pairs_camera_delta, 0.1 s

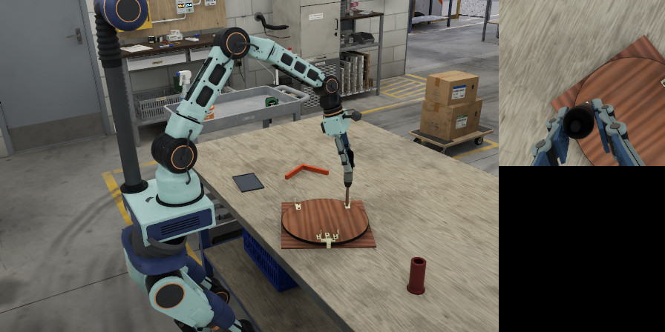R 339 -7 1622, 32 90 28, -42 40 -82, 30. Base. Camera 1635, -6 -91 -41

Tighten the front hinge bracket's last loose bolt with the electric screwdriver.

position x=-2 y=+0 z=+1 rotation rx=+1.1 ry=+8.3 rz=+3.3 grip=-15 | base forward=+0 left=+0 turn_left=+0.0
